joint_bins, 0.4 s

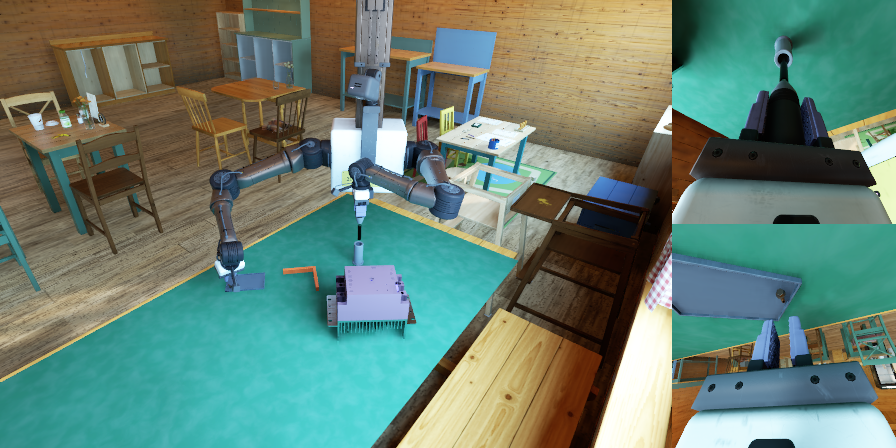R joints 65 65 -85 87 74 -99 167, 439 -522 62, -38 -28 -88, 59 -80 0, 16. L joints 88 8 -83 132 94 -97 41, 257 -29 252, -1 1 -100, -99 -11 1, 37. Torso joints 297. Base. Camera 1611 -75 1024, -85 -3 -53, -4 100 0

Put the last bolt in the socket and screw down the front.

122 125 127 122 126 135 127 43 128 128 128 128 128 128 128 0 128 128 128 128
